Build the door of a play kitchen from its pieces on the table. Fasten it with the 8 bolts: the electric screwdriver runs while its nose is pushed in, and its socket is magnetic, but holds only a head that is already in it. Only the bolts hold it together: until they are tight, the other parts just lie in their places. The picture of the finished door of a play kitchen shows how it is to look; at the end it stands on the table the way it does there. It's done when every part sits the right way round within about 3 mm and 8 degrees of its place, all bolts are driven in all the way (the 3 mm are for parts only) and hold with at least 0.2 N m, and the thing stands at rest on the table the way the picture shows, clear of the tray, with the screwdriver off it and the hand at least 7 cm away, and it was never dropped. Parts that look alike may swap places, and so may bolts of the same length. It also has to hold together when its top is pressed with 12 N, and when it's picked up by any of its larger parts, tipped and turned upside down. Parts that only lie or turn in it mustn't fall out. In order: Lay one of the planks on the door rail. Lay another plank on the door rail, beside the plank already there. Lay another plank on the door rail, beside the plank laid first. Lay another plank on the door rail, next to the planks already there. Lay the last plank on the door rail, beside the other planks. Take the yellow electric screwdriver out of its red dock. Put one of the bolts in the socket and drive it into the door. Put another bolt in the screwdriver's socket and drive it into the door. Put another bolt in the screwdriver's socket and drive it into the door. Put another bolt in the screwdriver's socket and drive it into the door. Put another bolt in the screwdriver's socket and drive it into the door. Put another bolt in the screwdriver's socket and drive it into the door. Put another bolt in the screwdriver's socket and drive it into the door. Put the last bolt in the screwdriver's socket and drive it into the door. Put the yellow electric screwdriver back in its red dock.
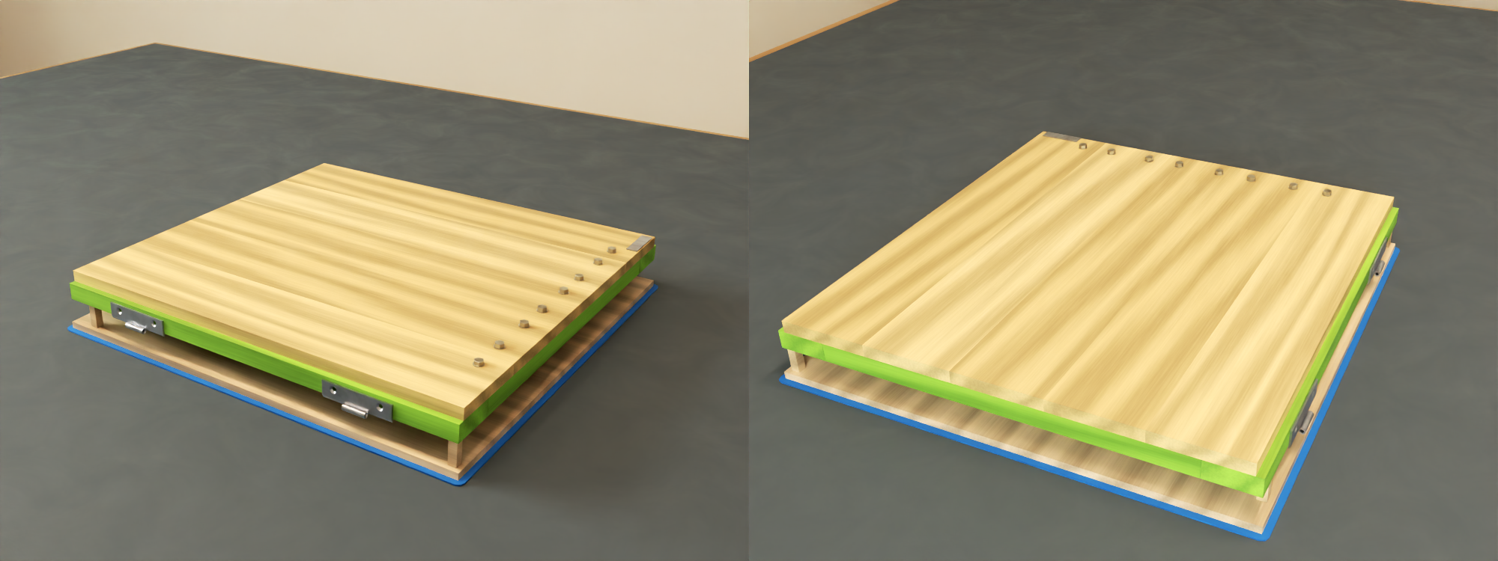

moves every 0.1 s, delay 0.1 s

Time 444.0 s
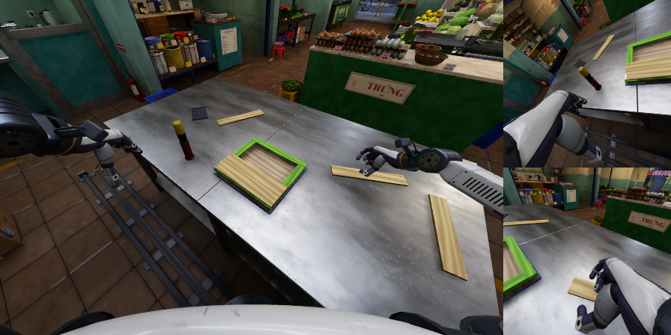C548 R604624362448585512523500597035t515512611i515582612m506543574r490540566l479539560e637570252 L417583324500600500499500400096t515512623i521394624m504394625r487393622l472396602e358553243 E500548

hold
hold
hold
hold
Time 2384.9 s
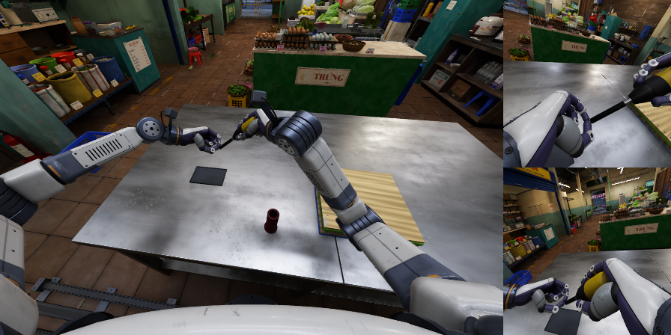C548 R490579356428565525522488597027t515524624i523565625m505567625r490543556l478542551e572611295 L470603363573564475470497405000t518460606i519447608m507456564r490458558l478459553e377570286 E500548

hold
Rm501487495 Lt501497499
hold
hold
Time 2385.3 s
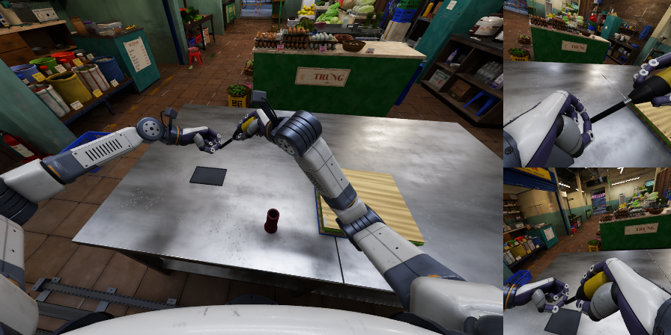C548 R490579356428565525522488597027t515524624i524565625m506567625r490543556l478542551e572611295 L470603363573564475470497405000t518460606i519447608m507456564r490458558l478459553e377570286 E500548

hold
hold
Lt501497498
L500501500
L500502500
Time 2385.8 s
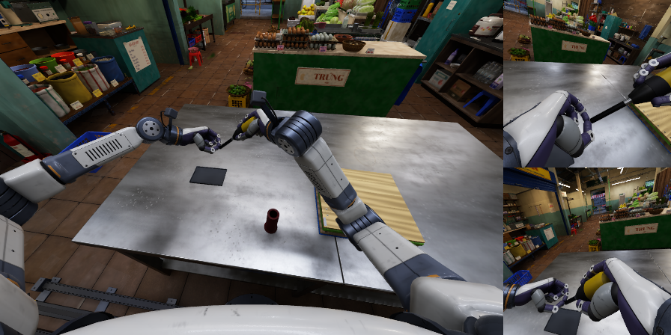C548 R490579356429565525522488597027t515524624i524564625m506567625r490543556l478542551e572611295 L470603363573564475470497405000t518460606i519447608m507456564r490458558l478459553e377570286 E500548

hold
L500501501
hold
hold
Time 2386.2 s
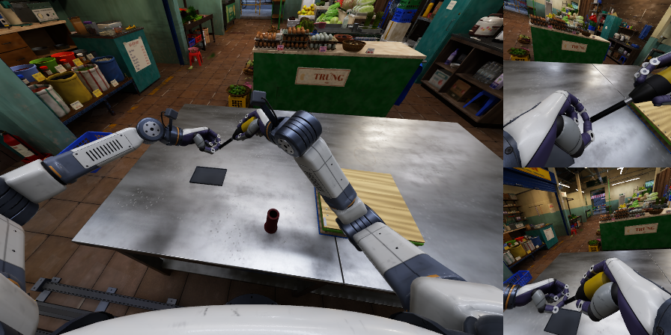C548 R490579356428565525523488597027t515524624i524565625m506567625r490543556l478542551e572611295 L470604363573564475470497405000t519460606i519447608m507456564r490458558l478459553e377571286 E500548

L500500500
L501499500
L501499499
hold
hold
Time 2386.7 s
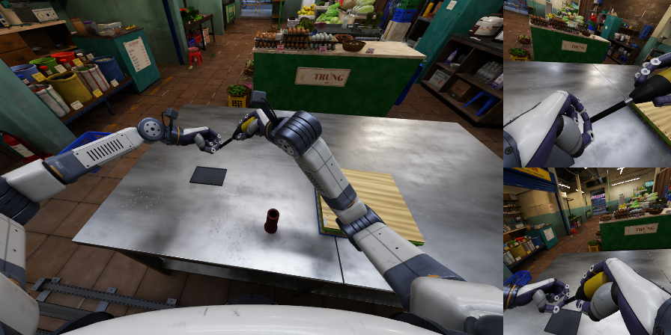C548 R490579356428565525523488597027t515524624i524565625m506567625r490543556l478542551e572611295 L470604363573564475470497405000t519460606i519447608m507456564r490458558l478459553e377571286 E500548

hold
hold
Rt504529490
hold
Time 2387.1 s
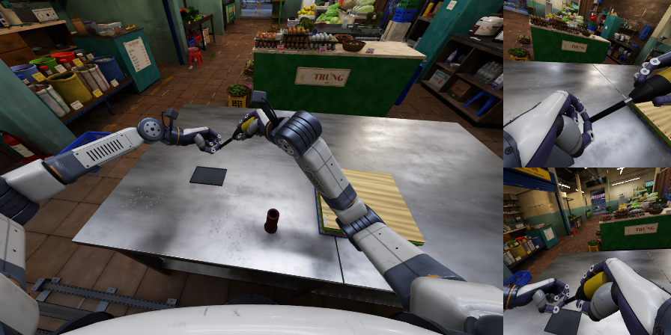C548 R490579356428565525523488597027t515524624i524565625m506567625r490543556l478542551e572611295 L470604363573564475470497405000t519460606i519447608m507456564r490458558l478459553e377571286 E500548

hold
hold
hold
hold
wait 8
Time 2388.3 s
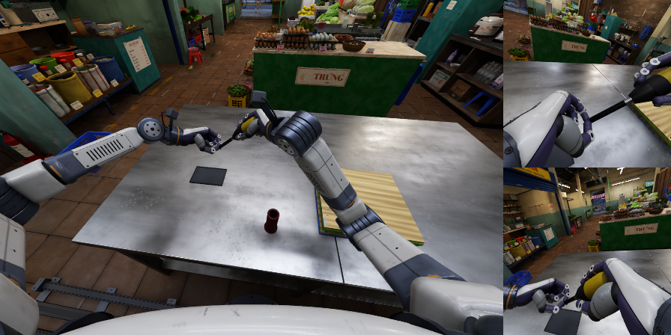C548 R490579356428565525523488597027t516524624i524565625m506567625r490543556l478542551e572611295 L470604363573564475470497405000t519460606i519447607m507456564r490458558l478459553e377571286 E500548

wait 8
Lt500496499
hold
hold
Lt500497498
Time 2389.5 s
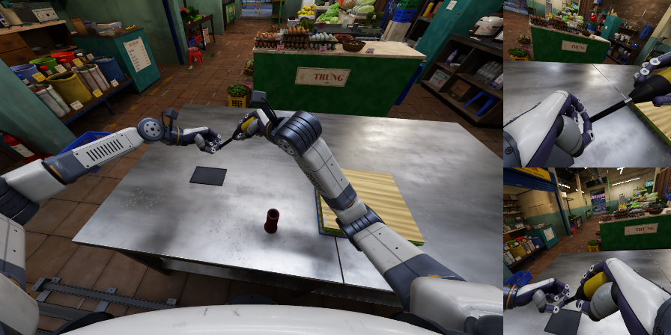C548 R490579356428565525523488597027t516524624i524565625m506567625r490543556l478542551e572611295 L470604363573564475470497405000t519459607i519447608m507456564r490458558l478459553e377571286 E500548

hold
hold
hold
hold
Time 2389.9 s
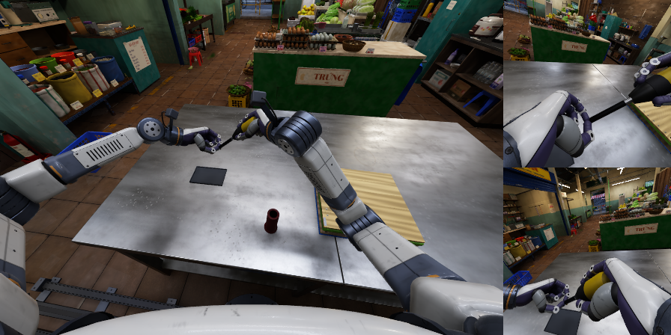C548 R490579356428565525523488597027t516524624i524565625m506567625r490543556l478542551e572611295 L470604363573564475470497405000t518460606i519447608m507456564r490458558l478459553e377571286 E500548

hold
hold
hold
hold
hold
hold
Lt500496498
hold
hold
hold
hold
Ri498488496
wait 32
Li500503498
hold
hold
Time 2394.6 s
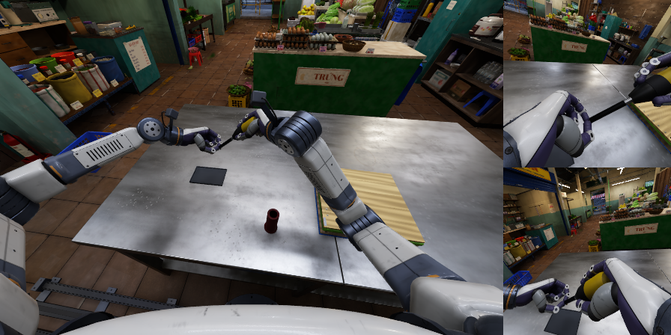C548 R490579356428565525523488597027t516524624i524565625m506567625r490543556l478542551e572611295 L470604363573564475470497405000t518459606i519447608m507456564r490458558l478459553e377571286 E500548

hold
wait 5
Lt501496497
hold
hold
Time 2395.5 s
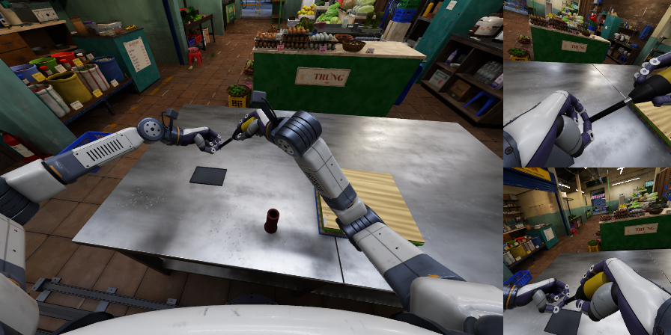C548 R490579356428565525523488597027t516524624i524565625m506567625r490543556l478542551e572611295 L470604363573564475470497405000t518459606i519447608m507456564r490458558l478459553e377571286 E500548

Lt500496498
hold
hold
hold
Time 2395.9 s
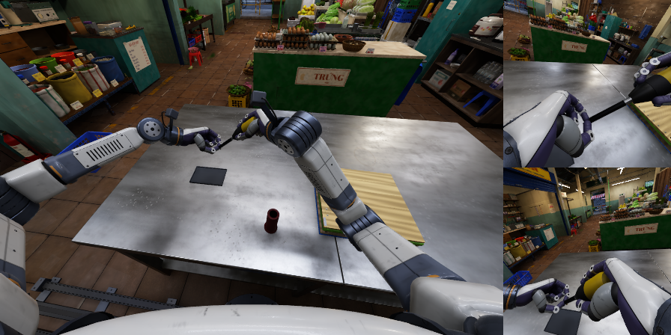C548 R490579356428565525523488597027t516524624i524565625m506567625r490543556l478542551e572611295 L470604363573564475470497405000t518459606i519447608m507456564r490458558l478459553e377571286 E500548

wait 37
Ri498489497
hold
hold
Ri498488496m499486494
hold
Rt502529490
hold
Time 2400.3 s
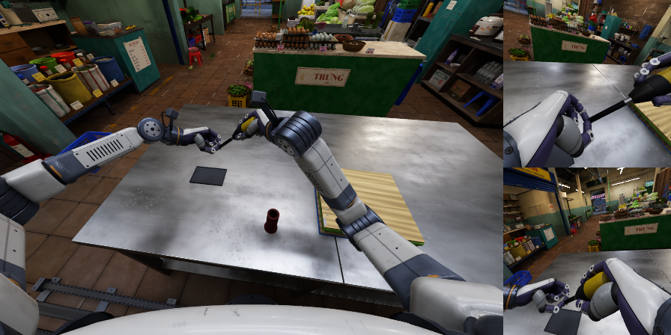C548 R490579356428565525523488597027t516524624i524565625m505566625r490543556l478542551e572611295 L470604363573564475470497405000t518459606i519447608m507456564r490458558l478459553e377571286 E500548

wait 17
Rt502529490
hold
hold
hold
hold
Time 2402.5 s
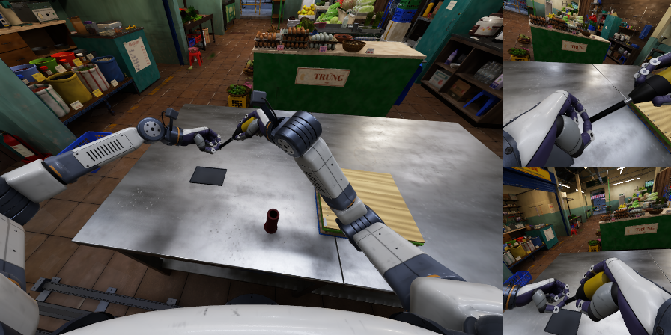C548 R490579356428565525523488597027t515524624i524565625m505567625r490543556l478542551e572611295 L470604363573564475470497405000t518459606i519447608m507456564r490458558l478459553e377571286 E500548

R502497499m501487495 L499501500
R506493497 L497503501
R510489496 L496505501
R510489496 L495505502
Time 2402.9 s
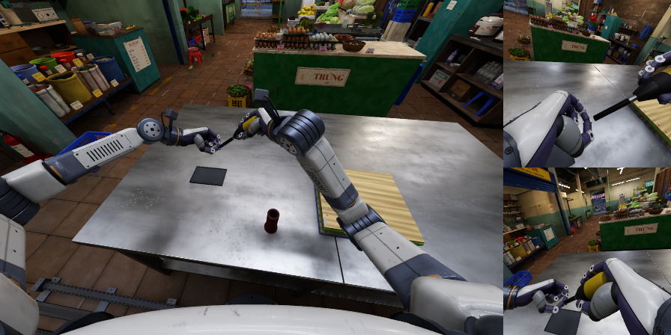C548 R492578356428565525523488597027t515524624i524565625m506567625r490543556l478542551e572611295 L469605364573564475470497405000t518459606i519447608m507456564r490458558l478459553e377571286 E500548

R510490496 L493508503500500502500
R509490496 L492513504502500505500
R510489497 L491517504503500507500
R510489497 L490519504504500509500
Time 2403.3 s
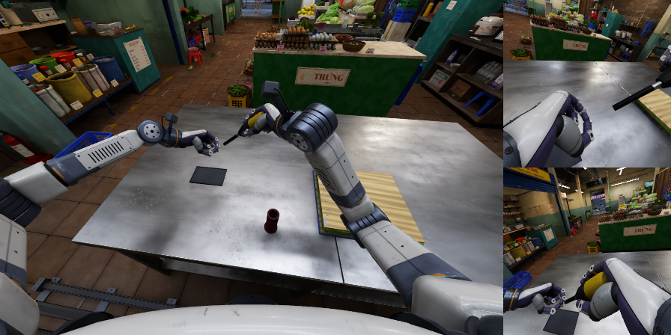C548 R496573354428565525523488597027t515524624i524565625m506567625r490543556l478542551e575609296 L466610365569568476470497405000t518459606i519447608m507456564r490458558l478459553e377572286 E500548

R510489497 L489521505505500510500
R509489496 L489521505505499510500t500496498e500496501
R509489496 L488522504504499510500
R509489495 L488522504505500511500
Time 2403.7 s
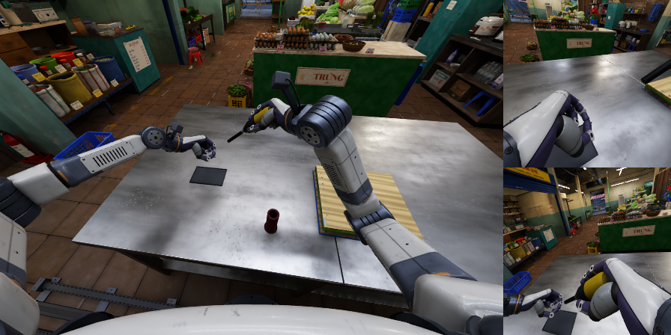C548 R500569353428565525523487597027t515524624i524565625m506567625r490543556l478542551e577607297 L461620367559579482471499404000t518459606i519447608m507456564r490458558l478459553e377571286 E500548

R507491496 L488524504505500511500
L489524504505500511500
R501499500 L489523504504500510500
L490522504504500509500
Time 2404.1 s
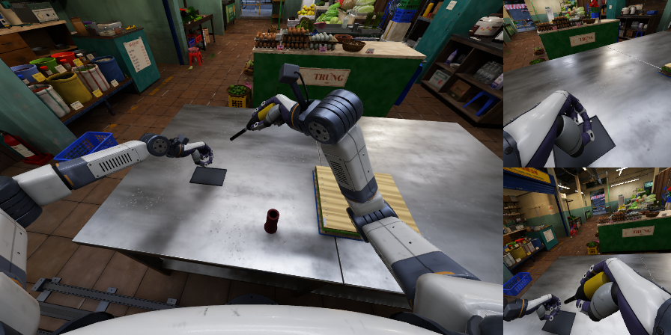C548 R502567352428565525523487597027t515524624i524565625m506567625r490543556l478542551e578606298 L455630369546588487471501404000t518459606i519447608m507456564r490458558l478459553e378572287 E500548

L491521504504499509500
Rt503529490 L493520503504499508500e502500503
L495517502503500506500
L496516502502500504500
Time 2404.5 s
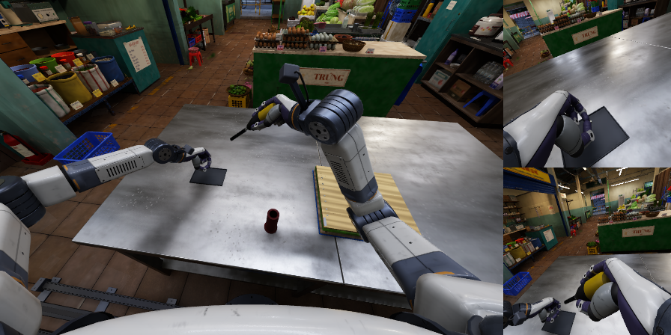C548 R502567352428565525523488597027t515524624i524565625m506567625r490543556l478542551e578606298 L452639371536593492471503404000t518459606i519447608m507456564r490458558l478459553e379572288 E500548

L497516501501500503500
L499516500501500502500
L500514500
L500512500
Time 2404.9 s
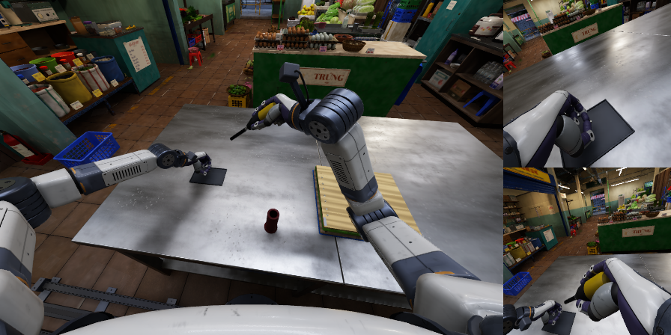C548 R502567352428565525523488597027t515524624i524565625m506567625r490543556l478542551e578606298 L451644371533594493471503404000t518459606i519447608m507456564r490458558l478459553e380574289 E500548

L500509499
L500505499
hold
hold
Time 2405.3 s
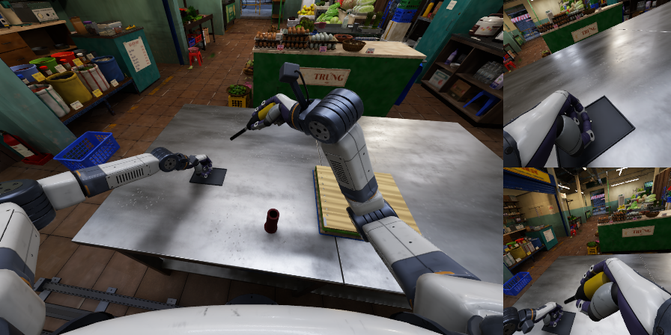C548 R502567352428565525523488597027t515524624i524565625m506567625r490543556l478542551e578606298 L451648371533594493471503404000t518459606i519447608m507456564r490458558l478459553e381576289 E500548

Rt504529490
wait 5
L500500500
L499501500
L499503501
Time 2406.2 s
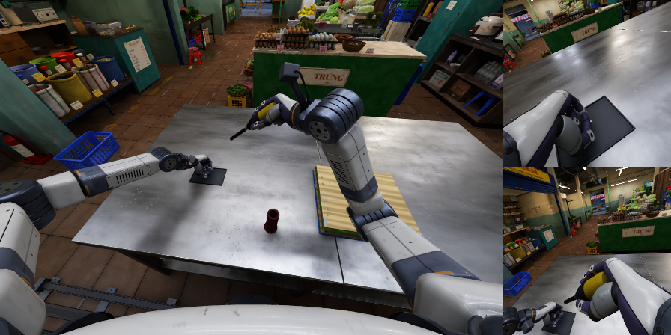C548 R502567352428565525523488597027t516524624i524565625m506567625r490543556l478542551e578606298 L451648371533594493471503404000t518459606i519447608m507456564r490458558l478459553e381576289 E500548

hold
L500503500
hold
L500503500
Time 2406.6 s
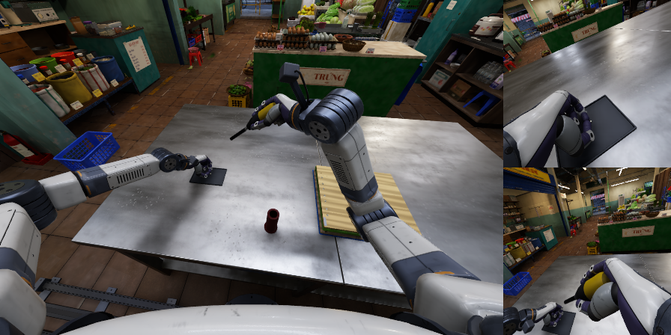C548 R502567352428565525523488597027t516524624i524565625m506567625r490543556l478542551e578606298 L451649372533594493471503404000t518459606i519447608m507456564r490458558l478459553e381577289 E500548

L499502500
L499503500
hold
L500503500
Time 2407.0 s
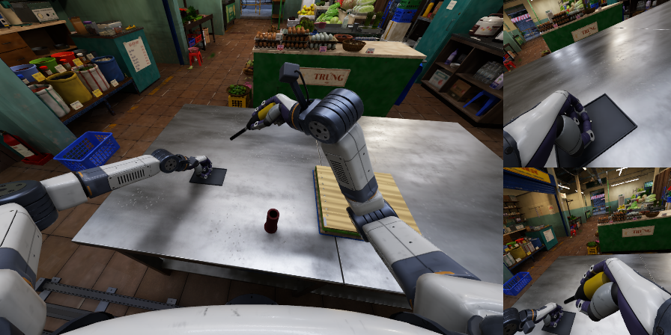C548 R502567352428565525523488597027t516524624i524565625m506567625r490543556l478542551e578606298 L450650372533594493471503404000t518459606i519447608m507456564r490458558l478459553e382577289 E500548

hold
L500500500
hold
hold
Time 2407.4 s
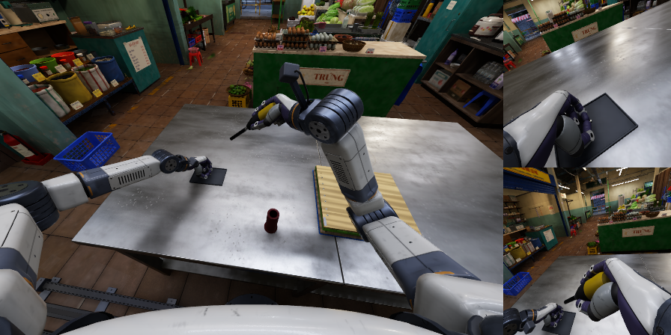C548 R502567352428565525523487597027t516524624i524565625m506567625r490543556l478542551e578606298 L450650372533594493471503404000t518459606i519447608m507456564r490458558l478459553e382577289 E500548

hold
hold
hold
hold
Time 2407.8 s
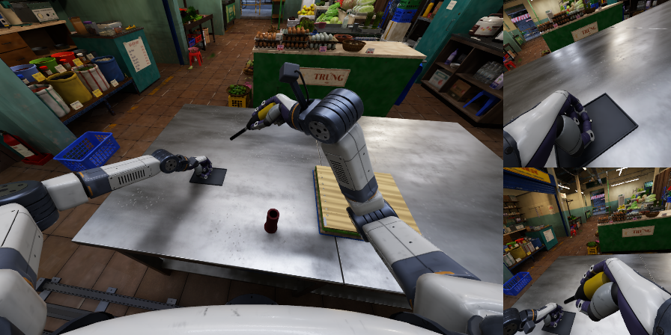C548 R502567352428565525523488597027t516524624i524565625m506567625r490543556l478542551e578606298 L450650372533594493471503404000t518459606i519447608m507456564r490458558l478459553e382577289 E500548

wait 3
Lt500497498
Lt500499499i501502499
Lt500501500i500499500
Lt500503500i500497500
L500499500t500505500i499495500
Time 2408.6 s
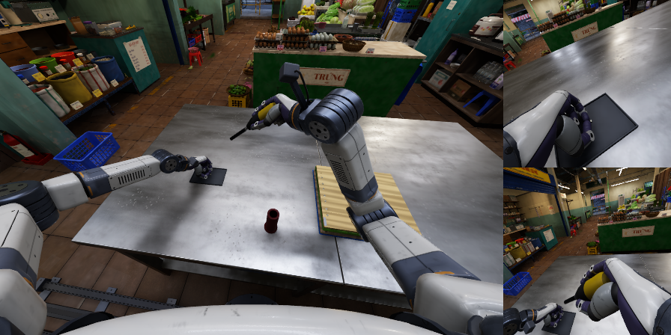C548 R502567352428565525523488597027t516524624i524565625m506567625r490543556l478542551e578606298 L450650372533594493471503404000t518460606i519446607m507456564r490458558l478459553e382577289 E500548

Lt500505500i499494500m500501503r500500502l500500502
Rt503529490 Lt500504500m500500506r500500504l500501504
L500499499m500500506r500501504
Lm500500506r500500503l500500503
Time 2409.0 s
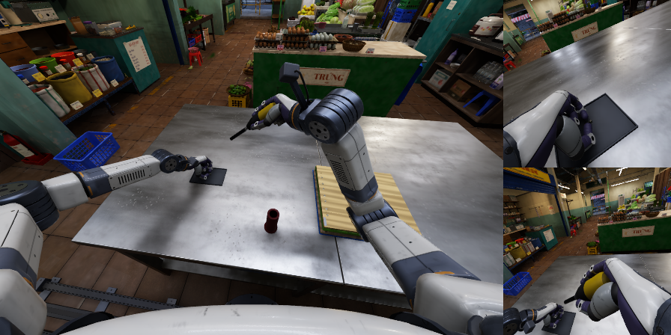C548 R502567352428565525523488597027t516524624i524565625m506567625r490543556l478542551e578606298 L450650372533594493471503404002t518465606i518440608m507456569r490458561l478460555e382577289 E500548

L500498500r500500502l500500502
L500497500r500500502
L500494500m499500501r500500502l500500501
L500492500l500500501
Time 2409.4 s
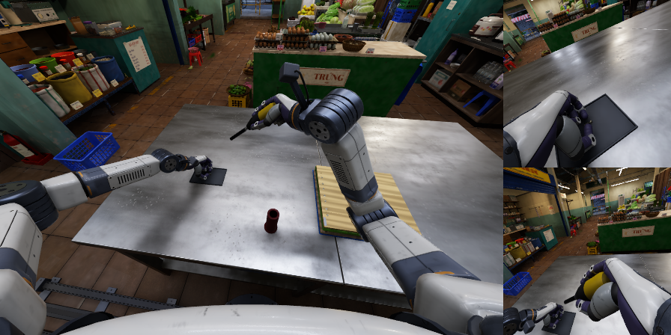C548 R502567352428565525523488597027t516524624i524565625m506567625r490543556l478542551e578606298 L450649372533594493471503404003t518466606i518440608m507457573r490458564l478460558e381577289 E500548

L498490500502500504500m500500501r500501501
L495491499505500510500r500501502l501501501
L493492499506500514500l501501501
Ri498489497 L494495499506500516500
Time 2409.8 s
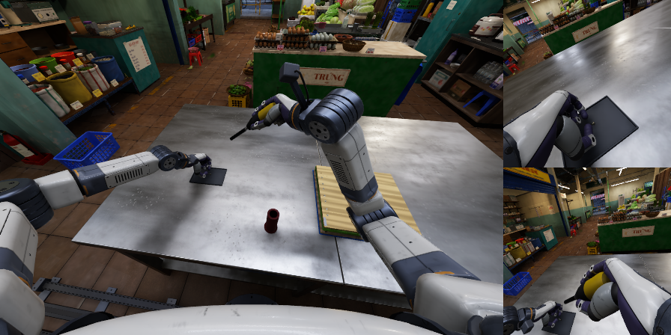C548 R502567352428565525523488597027t516524624i524565625m506567625r490543556l478542551e578606298 L449646372524597498471505405003t518466606i518440608m507457574r490459566l479461559e380574289 E500548

L495497499506500515500
L495498499506500514500
Rm499486494 L496499499504500510500
hold
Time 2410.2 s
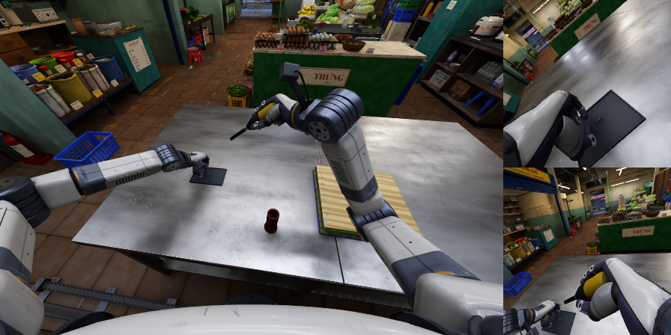C548 R502567352428565525523488597027t516524624i524565626m506567625r490543556l478542551e578606298 L445644372504600506470507405003t518466606i518440608m507457574r490459566l479461559e380574289 E500548

L500500500
hold
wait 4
Rt502530490
hold
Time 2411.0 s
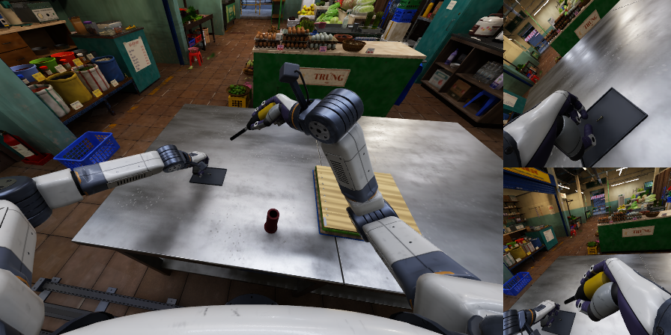C548 R502567352428565525523488597027t516524624i524565626m506567625r490543556l478542551e578606298 L445644372502600506469506405003t518466606i518440608m507457574r490459566l479461559e380574289 E500548

hold
hold
Rt503529490
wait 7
Ri498488496
hold
Rt502529490
hold
hold
hold
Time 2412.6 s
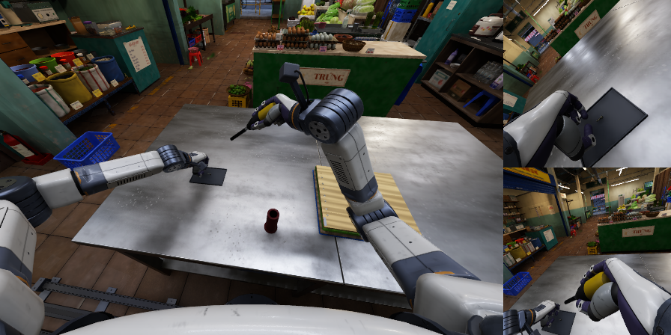C548 R502567352428565525523488597027t515524624i524565625m506567625r490543556l478542551e578606298 L445644372502600506469506405003t518466606i518440608m507457574r490459566l479461559e380574289 E500548

hold
hold
hold
hold
hold
hold
hold
hold
hold
hold
hold
hold
hold
hold
hold
hold
hold
hold
hold
hold
hold
hold
hold
hold
hold
hold
Rm500487495
hold
hold
hold
hold
Rt503529490
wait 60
Ri497488496
hold
hold
hold
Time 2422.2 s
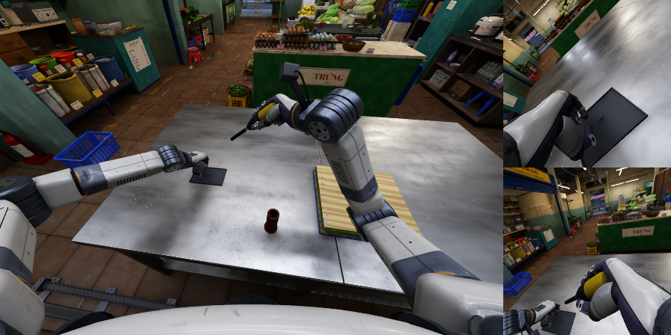C548 R502567352428565525523488597027t515524624i523565625m505567625r490543556l478542551e578606298 L445644372502600506469506405003t518466606i518440608m507457574r490459566l479461559e380574289 E500548

hold
Ri499488496
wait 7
L502501500500499500500
L506503500501498500500
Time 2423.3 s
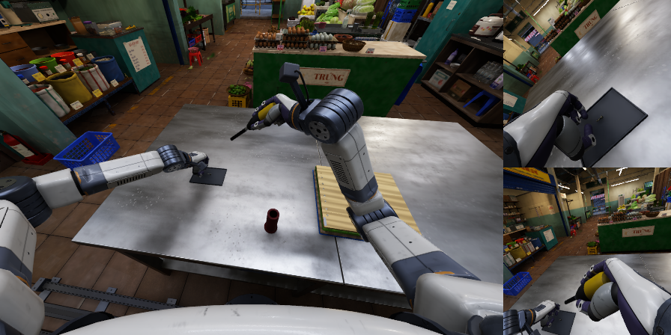C548 R502567352428565525523488597027t515524624i524565625m505567625r490543556l478542551e578606298 L445644372502600506470506405003t518466606i518440608m507457574r490459566l479461559e381574289 E500548

L510505500501497500500
L510506500500497500500
L507507501500497500500
L503507500
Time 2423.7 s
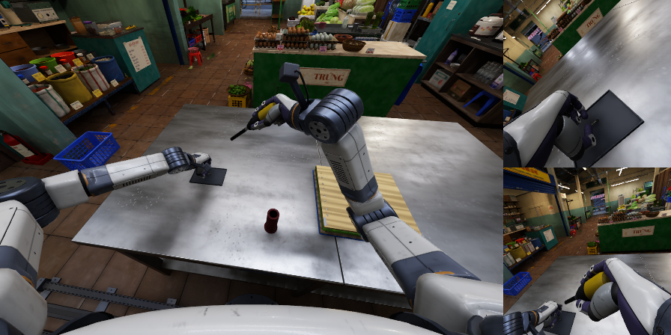C548 R502567352428565525523488597027t515524624i524565625m505567625r490543556l478542551e578606298 L449647372501600507473507404003t518466606i518440608m507457574r490459566l479461559e383577291 E500548

L501506499
hold
hold
hold
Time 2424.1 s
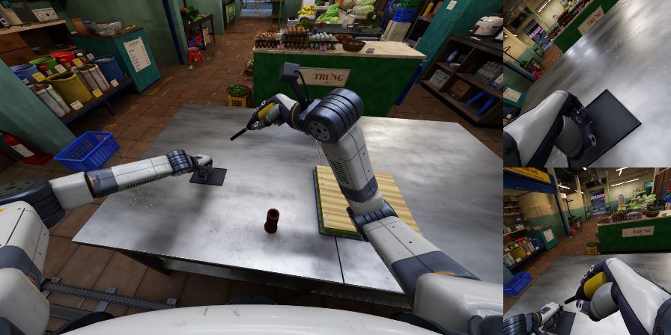C548 R502567352428565525523488597027t515524624i524565625m505567625r490543556l478542551e578606298 L449649372501600507474507404003t518466606i518440608m507457574r490459566l479461559e383578291 E500548

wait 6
L500501500
L500502500e501497502
L500503500
L500503501
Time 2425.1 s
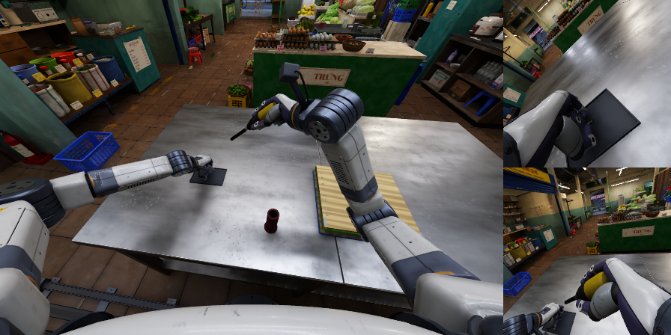C548 R502567352428565525523488597027t515524624i524565625m505567625r490543556l478542551e578606298 L449650372501600507474507404003t518466606i518440608m507457574r490459566l479461559e384577291 E500548

L500504501
L500503501
L500503500
L500503500
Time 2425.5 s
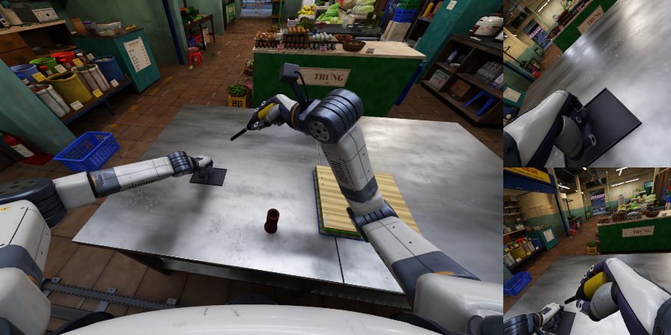C548 R502567352428565525523488597027t515524624i524565625m505567625r490543556l478542551e578606298 L449651373501600507474507404003t518466606i518440608m507457574r490459566l479461559e384578291 E500548

L500503500499500500500
L500500500500500500500t499500501
hold
L500500500500500500500
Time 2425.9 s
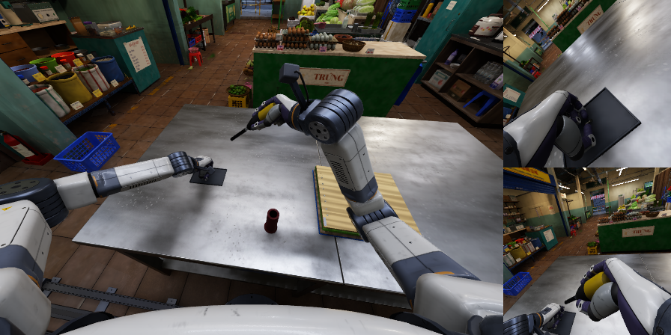C548 R502567352428565525523487597027t515524624i524565625m505567625r490543556l478542551e578606298 L449651373501600507474507404003t518466606i518440608m507457574r490459566l479461559e384578292 E500548

Lt500501501
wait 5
Lt500502501
Rt502529490
L500502499500501500500
L500503499t500501500
Lt500498499i500503499m500500498r500500498l500500499
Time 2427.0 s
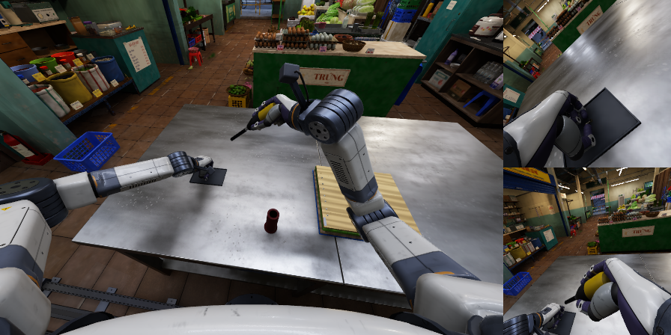C548 R502567352428565525523487597027t515524624i524565625m505567625r490543556l478542551e578606298 L449651373502600507473507404003t517466606i518440608m507457574r490459566l479461559e384578292 E500548

L500503500t501497499m500500497r500500497l500500497
L500503500m500500497
Li500502499m500500497r500500497l501500497
Lt500499500m500500497r500500497
